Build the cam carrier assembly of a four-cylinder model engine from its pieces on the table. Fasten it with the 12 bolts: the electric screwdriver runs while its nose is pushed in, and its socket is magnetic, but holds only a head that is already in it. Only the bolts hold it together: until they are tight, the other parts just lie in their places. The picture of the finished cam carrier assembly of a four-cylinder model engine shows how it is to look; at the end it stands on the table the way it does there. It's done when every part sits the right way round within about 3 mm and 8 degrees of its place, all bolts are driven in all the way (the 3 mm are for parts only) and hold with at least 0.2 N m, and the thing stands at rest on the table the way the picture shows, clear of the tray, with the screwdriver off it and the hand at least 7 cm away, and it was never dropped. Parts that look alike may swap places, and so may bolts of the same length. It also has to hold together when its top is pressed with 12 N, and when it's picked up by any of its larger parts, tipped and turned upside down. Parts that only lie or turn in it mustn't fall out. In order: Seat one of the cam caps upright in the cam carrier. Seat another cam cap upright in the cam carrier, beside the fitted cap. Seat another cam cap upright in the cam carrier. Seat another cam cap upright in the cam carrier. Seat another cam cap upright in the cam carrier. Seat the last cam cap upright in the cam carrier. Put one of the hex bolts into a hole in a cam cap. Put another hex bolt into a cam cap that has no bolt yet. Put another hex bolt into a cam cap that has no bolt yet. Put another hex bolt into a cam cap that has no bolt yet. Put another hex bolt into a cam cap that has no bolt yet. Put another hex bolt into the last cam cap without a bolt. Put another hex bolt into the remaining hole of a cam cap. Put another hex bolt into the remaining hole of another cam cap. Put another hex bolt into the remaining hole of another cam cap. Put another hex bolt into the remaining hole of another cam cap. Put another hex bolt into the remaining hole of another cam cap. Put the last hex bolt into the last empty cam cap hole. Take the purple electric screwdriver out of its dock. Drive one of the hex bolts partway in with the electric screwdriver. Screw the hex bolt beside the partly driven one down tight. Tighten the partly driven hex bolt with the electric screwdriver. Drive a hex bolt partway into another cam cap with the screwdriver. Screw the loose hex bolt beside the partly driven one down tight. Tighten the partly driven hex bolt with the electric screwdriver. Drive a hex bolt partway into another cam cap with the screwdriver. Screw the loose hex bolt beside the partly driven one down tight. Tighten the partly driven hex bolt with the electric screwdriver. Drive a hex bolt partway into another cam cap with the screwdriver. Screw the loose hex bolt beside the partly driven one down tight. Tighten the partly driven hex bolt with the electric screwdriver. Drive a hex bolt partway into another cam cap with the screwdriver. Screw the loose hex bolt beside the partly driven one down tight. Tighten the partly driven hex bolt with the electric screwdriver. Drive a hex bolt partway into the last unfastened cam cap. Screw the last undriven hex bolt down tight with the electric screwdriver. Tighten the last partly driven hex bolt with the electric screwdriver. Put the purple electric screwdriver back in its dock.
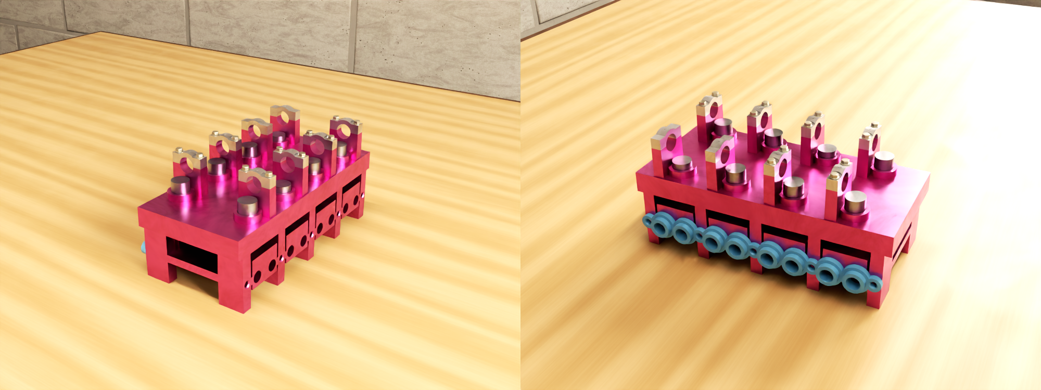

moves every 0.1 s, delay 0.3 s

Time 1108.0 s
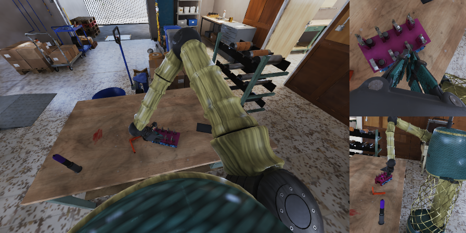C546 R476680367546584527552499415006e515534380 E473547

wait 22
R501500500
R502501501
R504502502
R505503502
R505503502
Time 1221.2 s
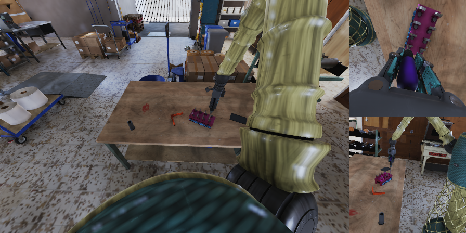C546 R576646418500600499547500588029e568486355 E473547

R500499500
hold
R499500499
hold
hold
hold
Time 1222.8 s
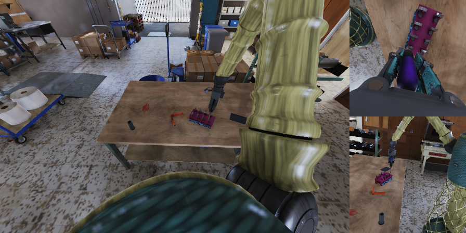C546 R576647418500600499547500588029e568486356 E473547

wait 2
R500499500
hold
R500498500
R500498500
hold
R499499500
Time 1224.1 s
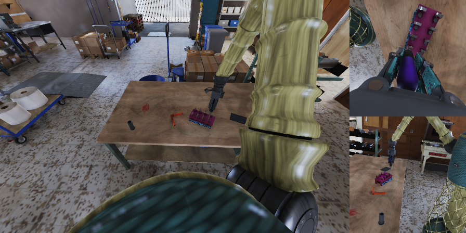C546 R576647418500600499547501588029e568487356 E473547

hold
hold
hold
hold
hold
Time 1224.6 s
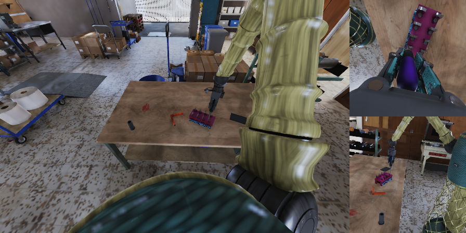C546 R576647418500600500547500588029e568487356 E473547

hold
hold
hold
R500501499
R500502500
R500503499
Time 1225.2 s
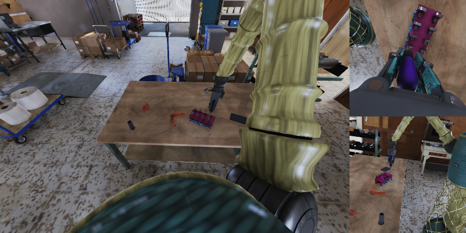C546 R576647418500600500547500588029e568487356 E473547

R499503499
R499503499
R500503499
R500503499
hold
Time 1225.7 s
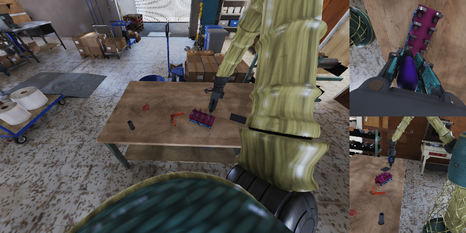C546 R576648419500600500547500588029e568487356 E473547

R500503500
R500504500
hold
R500503499
R500503499
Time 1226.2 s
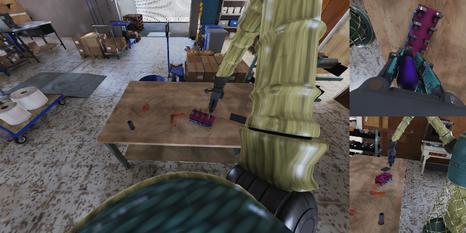C546 R576648419500600499547501588029e568488357 E473547

hold
hold
hold
hold
R500503499
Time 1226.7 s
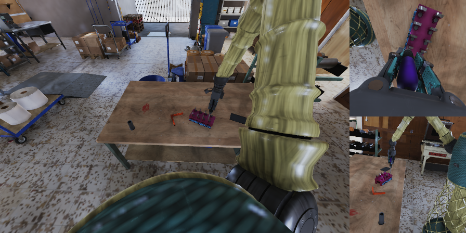C546 R576648419500600500547500588029e568488357 E473547

Re462504508
hold
hold
hold
hold
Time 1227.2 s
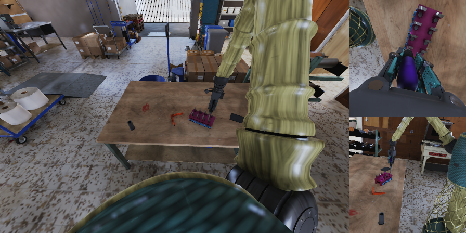C546 R576648419499600500547501588029e559488358 E473547

hold
hold
hold
hold
hold
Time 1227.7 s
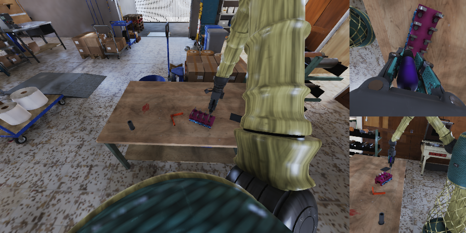C546 R576648419500600500547501588029e559488358 E473547

hold
hold
hold
hold
hold
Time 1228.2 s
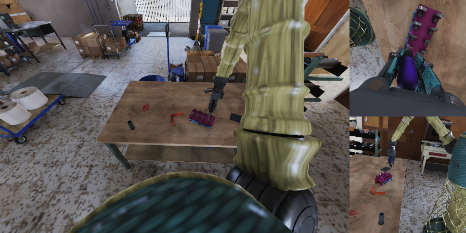C546 R576648419500600500547500588029e559488358 E473547

hold
hold
hold
R499500499
R500497499
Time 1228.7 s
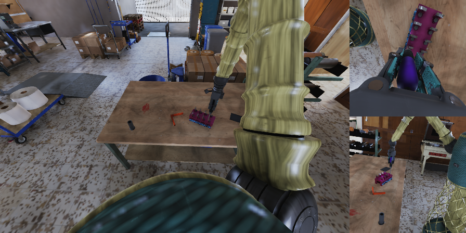C546 R576649419500600500547500588029e559488358 E473547

R501493500
R503488502
R505485504
R504490504
R503495503
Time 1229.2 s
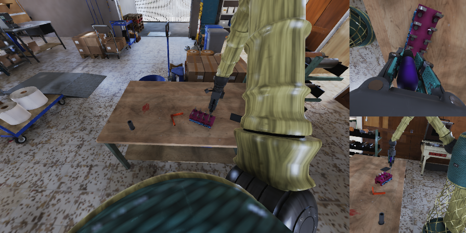C547 R577646419500600499547501588029e559487357 E473547

hold
R501499500
R500499499
hold
hold
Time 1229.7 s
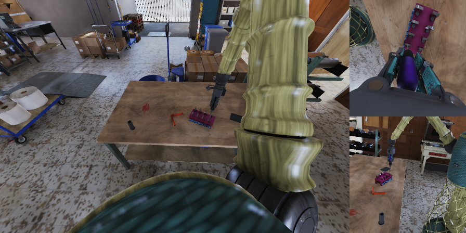C547 R578644420500600499547501588029e559486356 E473547

R500499500
hold
hold
hold
hold
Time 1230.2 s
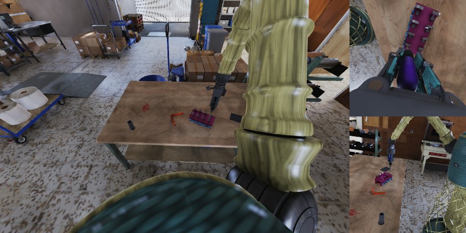C546 R578644420500600499547501588029e559486357 E473547

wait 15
R499499503
R499501507
R499502507
R499503504
R499501502501500500500
R499500500
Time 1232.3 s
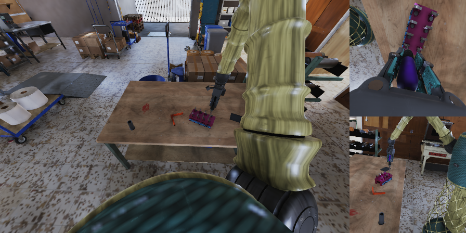C546 R578645423500600499547501588029e559488358 E473547

hold
R499499500
R499500500
hold
R499500499
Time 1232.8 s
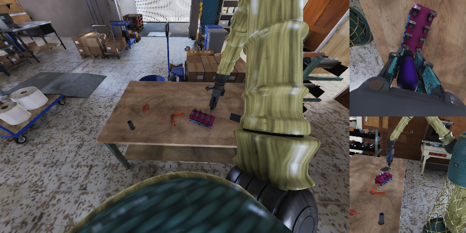C546 R578646423500600500547500588029e559489359 E473547

hold
hold
hold
hold
R499500500
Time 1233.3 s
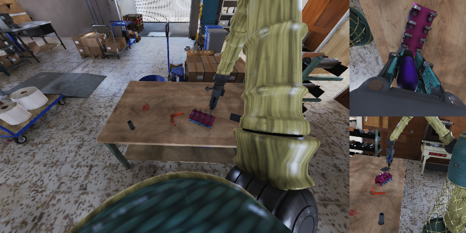C546 R578647424500600500547500588029e559489359 E473547

hold
hold
hold
hold
hold
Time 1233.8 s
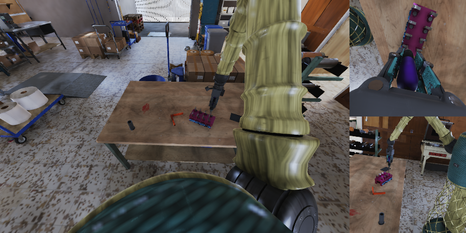C546 R578647424500600499547500588029e558489359 E473547

hold
hold
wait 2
R500500499500503500500
R500500499500506500500
R500500499500507500500
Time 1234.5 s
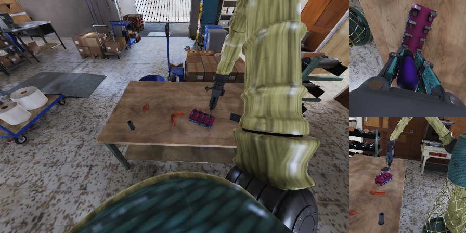C546 R578647424500600499547500588029e558489359 E473547

R500501499500507500500
R501501499500508500500
R501501499500508500500
R501501500500507500500
R500501500500507500500
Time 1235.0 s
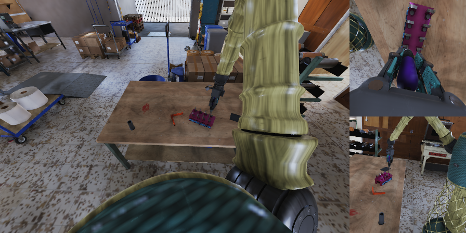C546 R578647423500600500559500581029e556489360 E473547

R500501500500508500500
R500501499500508499500
hold
R500501500
R500501500500500500500
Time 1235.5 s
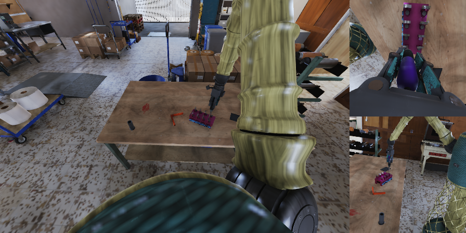C546 R578647423500600500569501573029e554490360 E473547

hold
hold
hold
hold
hold
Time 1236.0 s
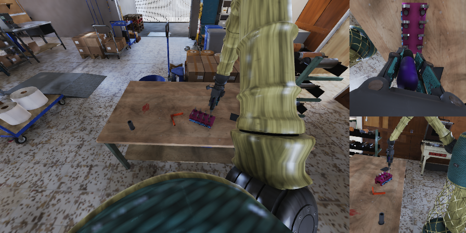C546 R578647423500600500570501572029e554490360 E473547

hold
R500499500
R500497499
R500495498500496500500
R500493496500491500500
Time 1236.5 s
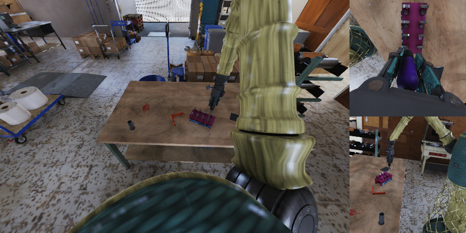C546 R578647423500600500570501572029e554490360 E473547

R499492495500487500500
R499494494500485499500
R499496494500486500500
R499498496500489500500
R500498498500494500500
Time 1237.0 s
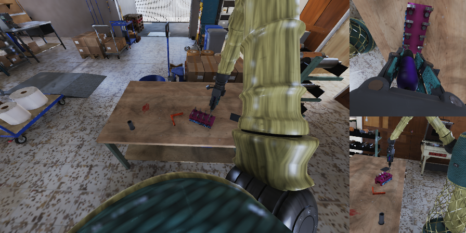C546 R578644422500600500556500583029e556487358 E473547

R500499499
hold
hold
R500498499
hold
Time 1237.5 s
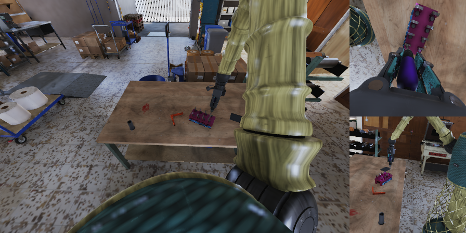C546 R578644420500600500547500588029e558486357 E473547

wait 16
R499499502
R499499506
R498501507
R498502505
R499502502
hold
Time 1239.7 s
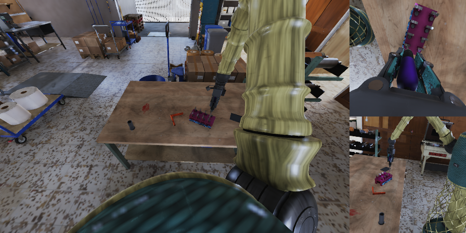C546 R578645422500600499547500588029e558488358 E473547

R500499499
R499500499
hold
R499500500
hold
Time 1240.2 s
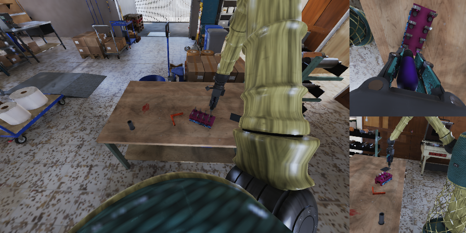C546 R578646423500600500547500588029e558489359 E473547

R500499499
R500500499
hold
Re504501500
hold
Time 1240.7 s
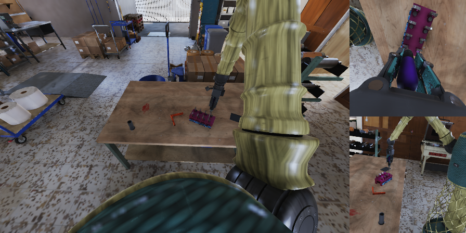C546 R578646423500600500547500588029e558489359 E473547

hold
hold
hold
hold
R499500500
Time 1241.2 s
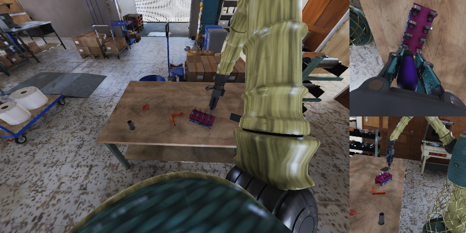C546 R578646423500600499547500588029e559489359 E473547

hold
hold
hold
hold
R500500499500498500500
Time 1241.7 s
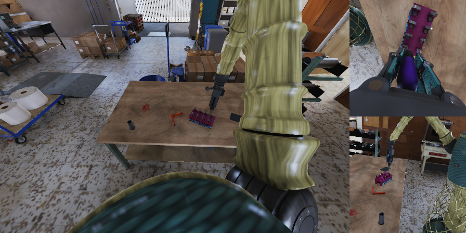C546 R578646423500600499547500588029e558489359 E473547

R500500500500495500500
R500500500500493500500
R500500500500493501500
R500500500501493500500
R500500500501493500500
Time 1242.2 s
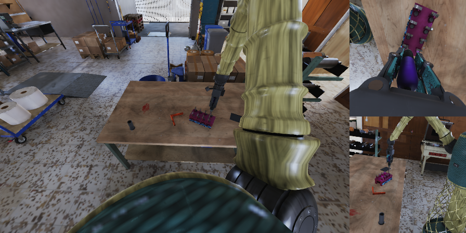C546 R578646423500600499542501591029e559489359 E473547

R500500500500492500500
R501501500500492500500
R501501499500493500500
R500501499500493500500
R499501499500494499500
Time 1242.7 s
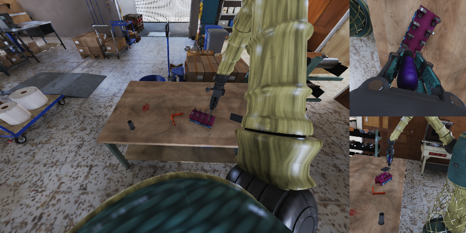C546 R578647424500600499528501596029e563489359 E473547

R499500500
hold
hold
hold
hold
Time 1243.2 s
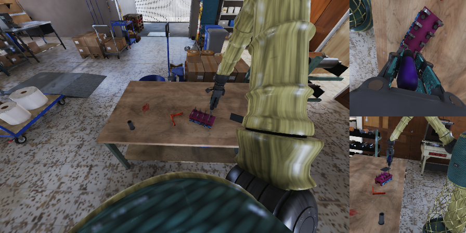C546 R578647423501600500521500598029e564489358 E473547

hold
hold
hold
R500500499
R500501500
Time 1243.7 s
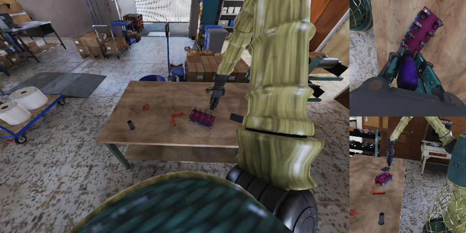C546 R578647423500600500521500598029e564489358 E473547

R499502500
R499503500
R499503499
hold
R500503499
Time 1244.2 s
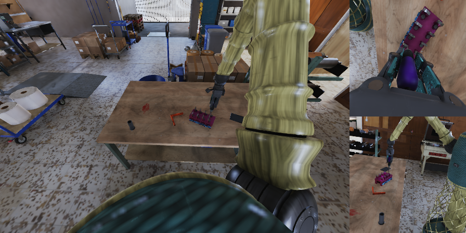C546 R578647424501600499521500598029e564489359 E473547

hold
hold
R500503500
hold
hold
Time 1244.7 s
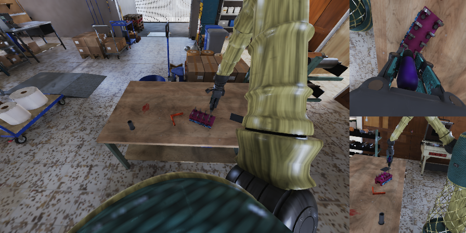C546 R578648424500600500521500598029e564489359 E473547

R499503499
hold
hold
R500503500
hold
